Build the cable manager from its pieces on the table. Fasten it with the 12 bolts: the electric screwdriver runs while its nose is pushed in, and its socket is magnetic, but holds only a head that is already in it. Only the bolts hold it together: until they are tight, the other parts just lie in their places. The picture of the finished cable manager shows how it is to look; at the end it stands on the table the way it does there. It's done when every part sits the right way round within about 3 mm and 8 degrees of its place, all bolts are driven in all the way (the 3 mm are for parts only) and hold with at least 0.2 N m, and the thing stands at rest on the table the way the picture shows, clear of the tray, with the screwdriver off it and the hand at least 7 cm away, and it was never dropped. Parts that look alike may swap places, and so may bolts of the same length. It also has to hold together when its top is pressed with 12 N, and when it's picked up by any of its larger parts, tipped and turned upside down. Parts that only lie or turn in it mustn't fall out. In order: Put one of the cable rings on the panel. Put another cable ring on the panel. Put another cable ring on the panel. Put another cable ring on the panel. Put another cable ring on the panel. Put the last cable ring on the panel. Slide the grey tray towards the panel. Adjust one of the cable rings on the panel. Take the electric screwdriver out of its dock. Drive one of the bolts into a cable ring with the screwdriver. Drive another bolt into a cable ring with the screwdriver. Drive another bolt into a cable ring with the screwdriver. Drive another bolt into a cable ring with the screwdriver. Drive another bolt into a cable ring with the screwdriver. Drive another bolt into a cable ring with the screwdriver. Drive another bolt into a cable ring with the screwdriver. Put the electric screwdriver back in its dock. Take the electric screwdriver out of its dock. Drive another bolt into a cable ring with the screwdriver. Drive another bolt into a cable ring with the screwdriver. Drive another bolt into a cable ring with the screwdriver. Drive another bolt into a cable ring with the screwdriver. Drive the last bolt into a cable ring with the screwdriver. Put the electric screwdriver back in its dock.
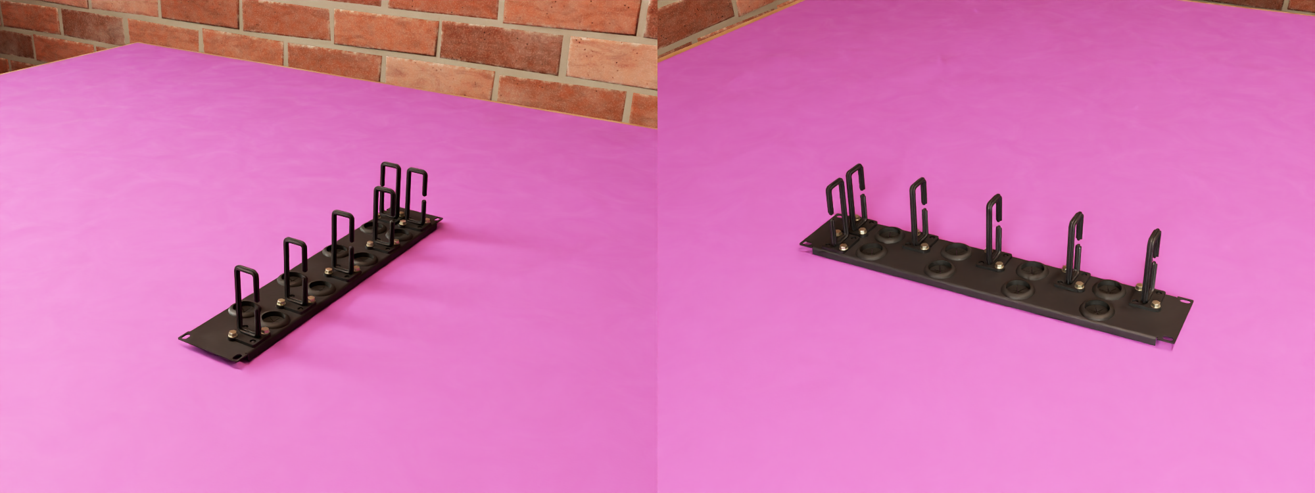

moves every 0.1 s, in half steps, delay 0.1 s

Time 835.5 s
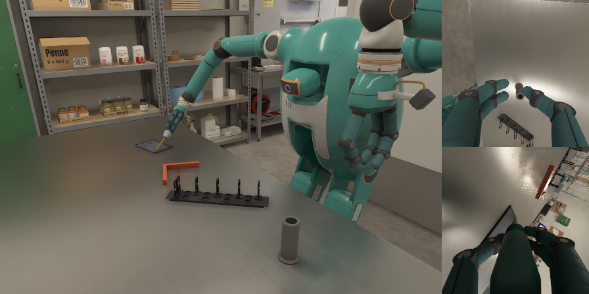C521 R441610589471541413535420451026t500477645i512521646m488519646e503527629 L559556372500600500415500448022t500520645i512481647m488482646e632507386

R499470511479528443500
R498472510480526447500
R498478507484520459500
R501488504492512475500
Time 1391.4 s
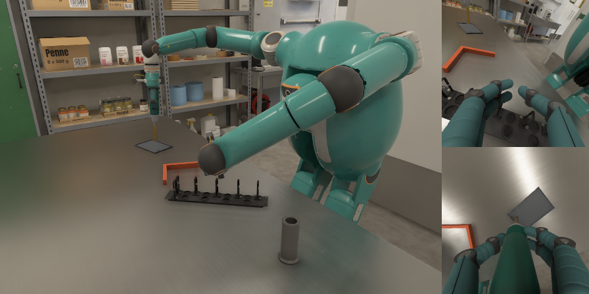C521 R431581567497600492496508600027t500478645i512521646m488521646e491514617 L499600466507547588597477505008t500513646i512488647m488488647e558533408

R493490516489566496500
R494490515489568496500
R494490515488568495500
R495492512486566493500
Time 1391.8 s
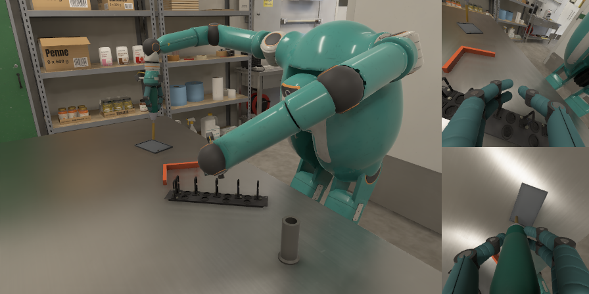C521 R429579570495599486539515591026t500478645i512521646m488521646e493512619 L499600466507547588597477505008t500513646i512488647m488488647e558533408

R493494511488566492500
R493494511487566490500
R493494511487564490500
R493494511484564490500
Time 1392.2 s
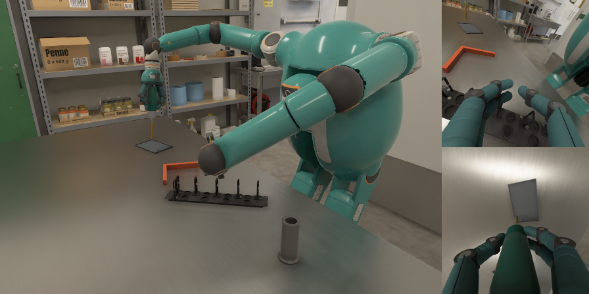C521 R427578572493598479578518560026t500478645i512521646m488521646e496510621 L499600466507547588597477505008t500513646i512488647m488488647e558533408

R496496511483566488500
R496498511484564487500
R495498509483562486500
R496500508482562484500
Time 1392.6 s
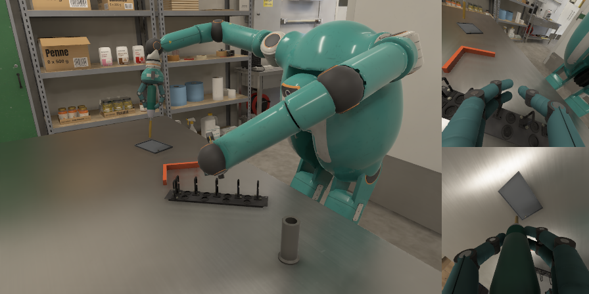C521 R426578574490595472598515515026t500478645i512521646m488521646e498508623 L499600466507547588597477505008t500513646i512488647m488488647e558533408

R496500508482562484500
R499500508480560482500
R500500510479560481500
R500502510478560479500
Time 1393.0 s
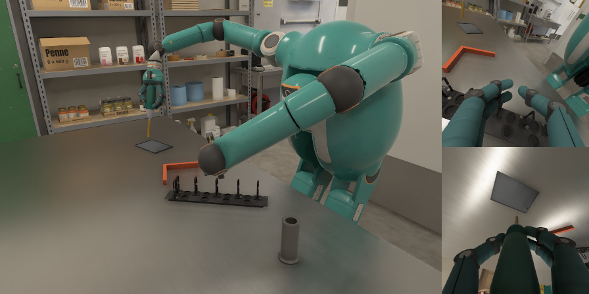C521 R425579576487592462593498463026t500478645i512521646m488521646e501507625 L499600466507547588597477505008t500513646i512488647m488488647e558533408

R502504512477558478500
R503508510475558476500
R506510511475556476500
R507510512472554476500
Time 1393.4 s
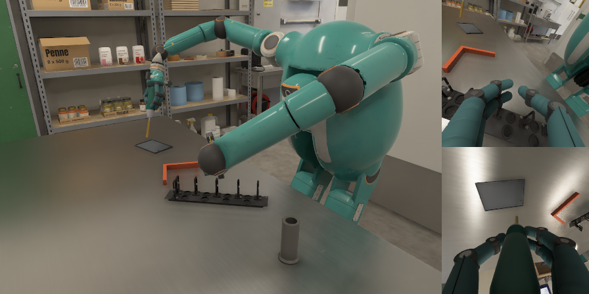C521 R426580578484587454571477433026t500478645i512521646m488521646e503505626 L499600466507547588597477505008t500513646i512488647m488488647e558533408

R509512514471554474500
R511516517470550473500
R517518520467548473500
R521522522466544474500
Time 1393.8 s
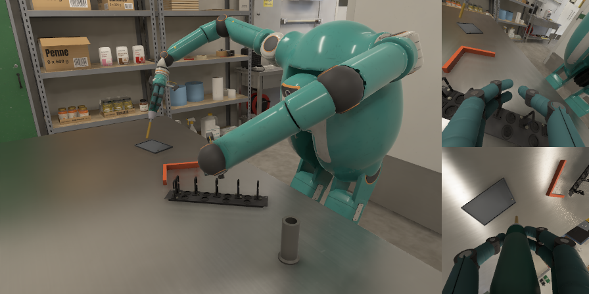C521 R428584581479578441529447420026t500478645i512521646m488521646e506503628 L499600466507547588597477505008t500513646i512488647m488488647e558533408

R525528524464540475500
R530532530464536475500
R536536535462530476500m500479492
R543540542462524482500
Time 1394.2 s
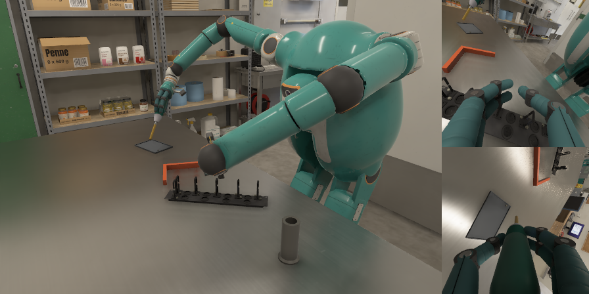C521 R433590587475566429500427431026t500478645i512521646m488521646e506504629 L499600466507547588597477505008t500513646i512488647m488488647e558533408

R545544551463518486500e491534502
R543544555467514491500
R538544549472508497500
R529538538480504501500
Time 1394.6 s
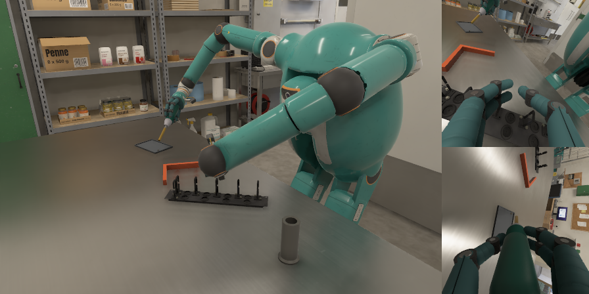C521 R443600598471547417486412455026t500478645i512521646m488521646e505514630 L498599466507547588597477505008t500513646i512488647m488488647e558533406

R521540522487502500500
R508528509
R501518502t500528487e491518495
R499508498 Le498500507
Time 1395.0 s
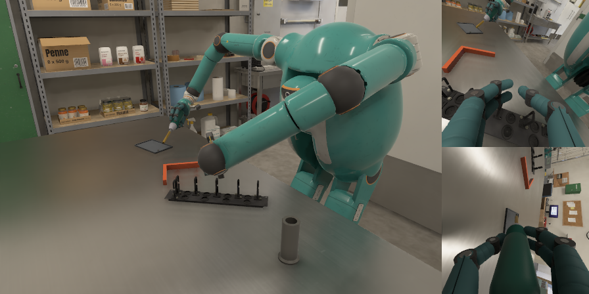C521 R446606601470542414485409461026t500478645i512521646m488521646e504522631 L499599466507547588597477505008t500513646i512488647m488488647e558533406

Re497502497
hold
hold
hold
